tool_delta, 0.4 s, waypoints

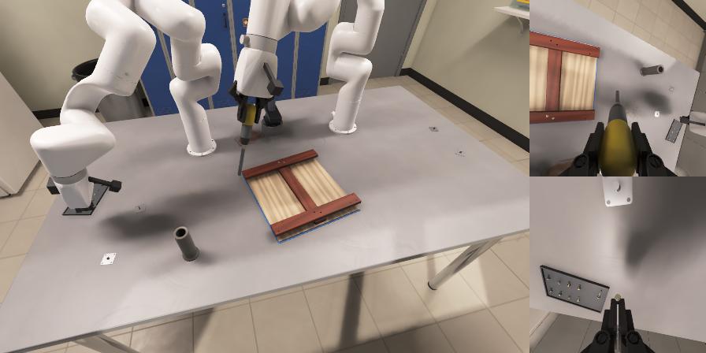R -557 573 462, -28 96 8, 26 15 -95, 2. L -47 336 575, -21 92 -33, -82 -35 -46, 34. Camera 658, -1 71 71, 100 2 0

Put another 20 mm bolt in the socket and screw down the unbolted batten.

R627584437507530466498 L503511515496502507466
